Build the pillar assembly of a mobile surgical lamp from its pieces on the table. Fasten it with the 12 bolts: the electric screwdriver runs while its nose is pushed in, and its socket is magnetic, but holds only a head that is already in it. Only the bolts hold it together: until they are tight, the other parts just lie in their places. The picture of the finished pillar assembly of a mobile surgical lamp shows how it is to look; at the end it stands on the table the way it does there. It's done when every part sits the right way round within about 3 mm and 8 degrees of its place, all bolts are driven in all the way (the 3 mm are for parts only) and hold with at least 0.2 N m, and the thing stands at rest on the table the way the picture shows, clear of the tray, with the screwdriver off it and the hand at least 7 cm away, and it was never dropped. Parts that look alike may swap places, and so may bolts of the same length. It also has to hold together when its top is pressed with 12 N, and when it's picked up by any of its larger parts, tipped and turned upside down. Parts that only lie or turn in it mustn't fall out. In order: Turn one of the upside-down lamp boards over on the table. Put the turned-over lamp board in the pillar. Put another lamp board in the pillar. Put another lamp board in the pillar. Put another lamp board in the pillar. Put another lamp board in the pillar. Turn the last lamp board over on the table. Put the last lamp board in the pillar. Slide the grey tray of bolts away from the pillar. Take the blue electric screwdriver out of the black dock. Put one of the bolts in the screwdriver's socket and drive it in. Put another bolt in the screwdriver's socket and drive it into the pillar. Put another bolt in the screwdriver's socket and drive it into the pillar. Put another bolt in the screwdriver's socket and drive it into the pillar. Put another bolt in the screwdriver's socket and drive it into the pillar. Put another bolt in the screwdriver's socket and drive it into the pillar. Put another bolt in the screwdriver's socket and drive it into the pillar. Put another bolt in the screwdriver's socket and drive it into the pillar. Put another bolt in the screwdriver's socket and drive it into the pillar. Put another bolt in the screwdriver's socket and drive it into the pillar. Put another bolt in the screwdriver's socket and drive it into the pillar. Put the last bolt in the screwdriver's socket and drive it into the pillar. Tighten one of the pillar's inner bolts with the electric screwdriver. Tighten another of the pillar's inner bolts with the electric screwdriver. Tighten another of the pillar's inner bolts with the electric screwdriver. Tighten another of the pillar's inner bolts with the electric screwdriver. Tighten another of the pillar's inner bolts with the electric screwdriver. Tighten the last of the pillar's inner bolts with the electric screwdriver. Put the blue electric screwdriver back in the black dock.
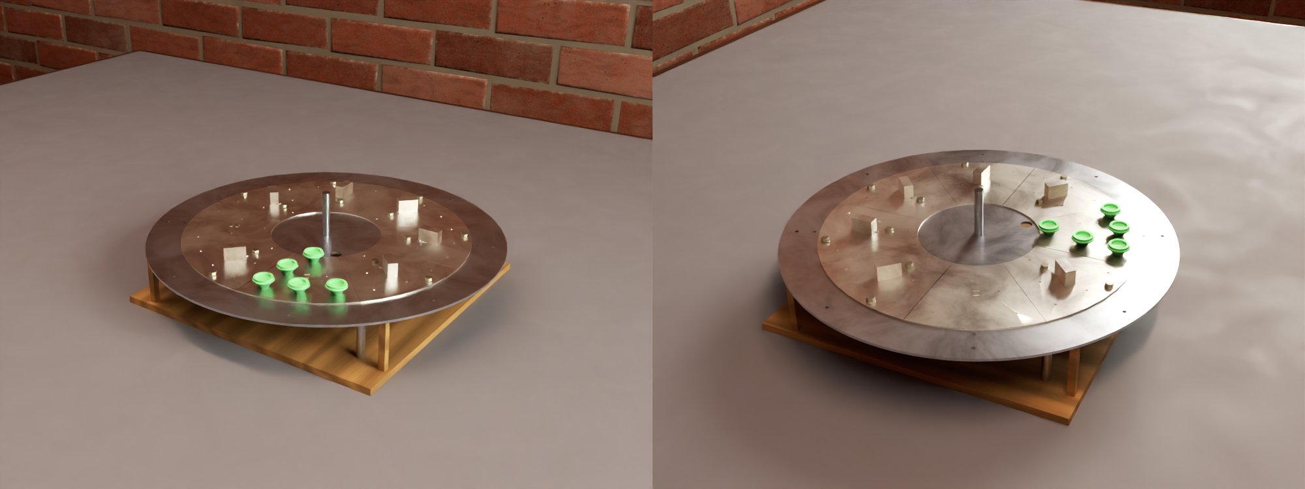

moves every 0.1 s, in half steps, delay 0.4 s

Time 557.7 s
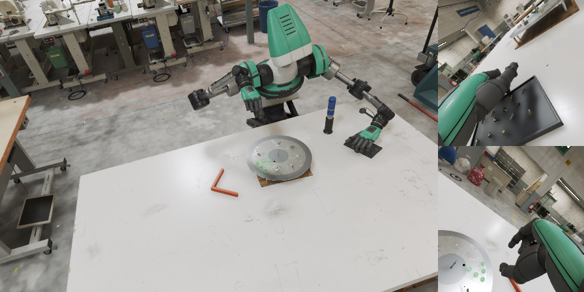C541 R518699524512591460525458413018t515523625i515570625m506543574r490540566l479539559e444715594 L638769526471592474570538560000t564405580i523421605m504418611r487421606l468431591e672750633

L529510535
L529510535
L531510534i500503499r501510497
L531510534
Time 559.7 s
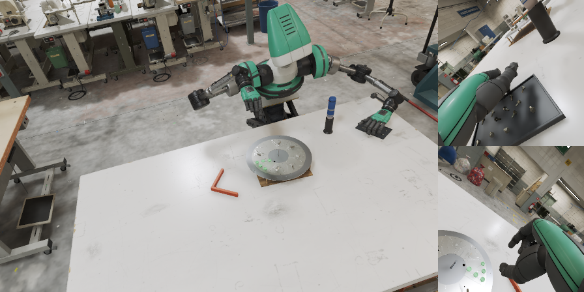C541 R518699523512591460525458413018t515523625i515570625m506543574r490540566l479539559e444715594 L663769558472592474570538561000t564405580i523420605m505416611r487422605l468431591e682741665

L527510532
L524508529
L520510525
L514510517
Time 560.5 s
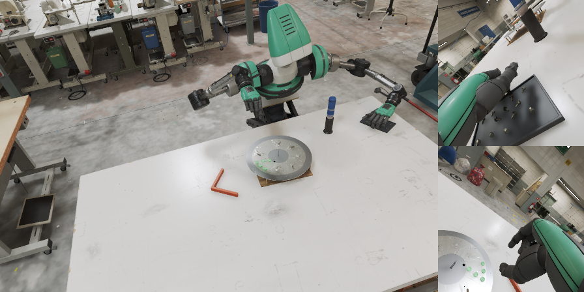C541 R518699523512591460525458413018t515523625i515570625m506543574r490540566l479539559e444715594 L672769568472592474570538560000t564405580i523420605m505416611r487421606l468431591e682737672

Le421668439
Re500500500 L501506502
L492500491
L487484487i499500500r500506500
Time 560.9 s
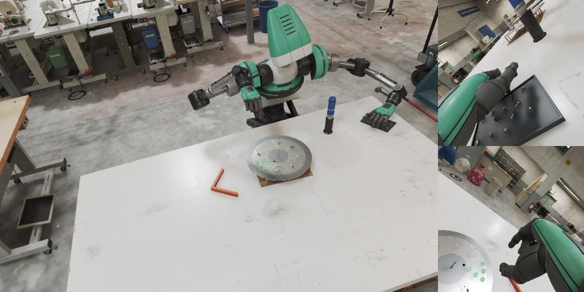C541 R518699524512591460525458413018t515523625i515570625m506543574r490540566l479539559e444715594 L672769569472592474570538560000t564405580i523421605m505416611r487422605l468431591e682737673

L496462495i500498501r500503500
L508444506i500497501r500495501
L520446517r500493501
L525456524r500493501
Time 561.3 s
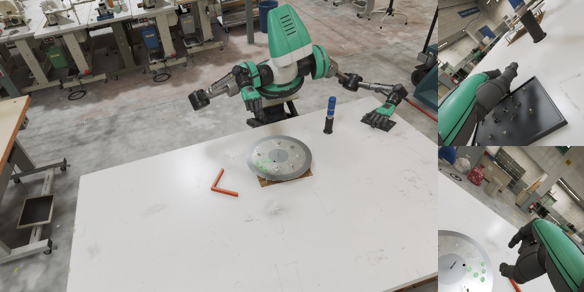C541 R518699523512591460525458413018t515523625i515570625m506543574r490540566l479539559e444715594 L671768568471593475570538561000t564405580i523422604m505416611r487429604l468431591e672757664

L523470522
L516482516
L509490508
hold
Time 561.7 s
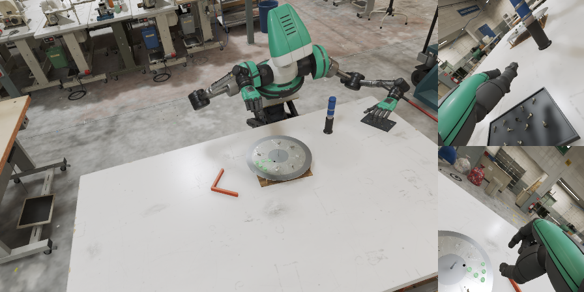C541 R518699524512591460525458413018t515523625i515570625m506543574r490540566l479539559e444715594 L673759569472593475570538561000t564405580i523420605m505416611r487425605l468431591e675754664

hold
hold
hold
L500498500
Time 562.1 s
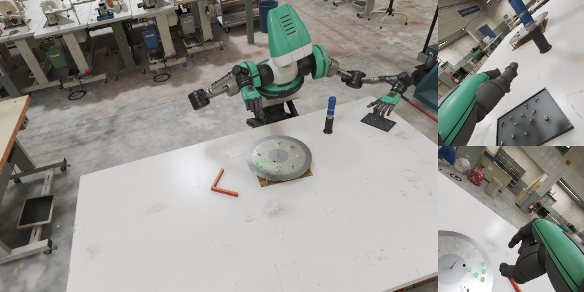C541 R518699524512591460525458413018t515523625i515570625m506543574r490540566l479539559e444715594 L676755573472593475570538561000t564405580i523420605m505416611r487422605l468431591e676752665

R500486503e503496497 L501484502
R499466506497500500500e506486495 L500464503497500500500e494482492
R498450507e507468499 L498448504e487468490
R498448504e508460501 L498448504e484454490
R500442500e509452505 L500442500e484436493
R502452499e511458504 L500454500e482440494
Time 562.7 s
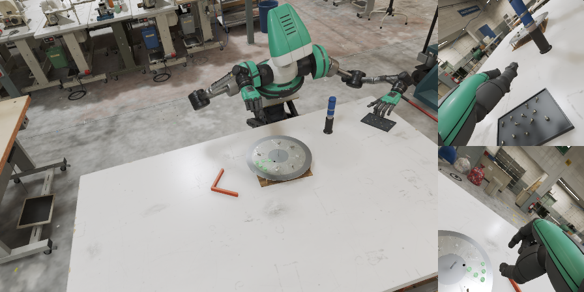C541 R518698524512591460525458413018t515523625i515570625m506543574r490540566l479539559e444715594 L677753573471593476570538561000t564405580i523420605m505416611r487422605l468431591e676751665

R502464496e513470503 L502464499e482448494
R503482495503500500500 L500480497503500500500e482464494
R502498496e512502498 L499498498
R500504497
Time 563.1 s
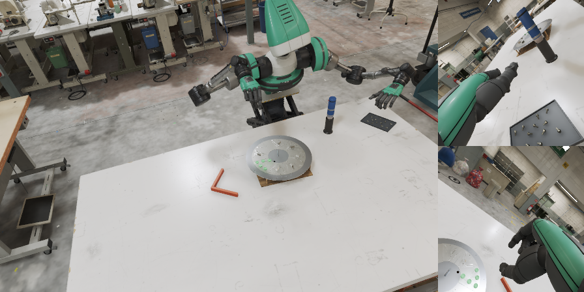C541 R518684525512590458525457413018t515523625i515570625m506543574r490540566l479539559e446705593 L676740573472592474570538560000t564405580i523420605m505416611r487422605l468431591e673739663

L502504499
hold
hold
hold
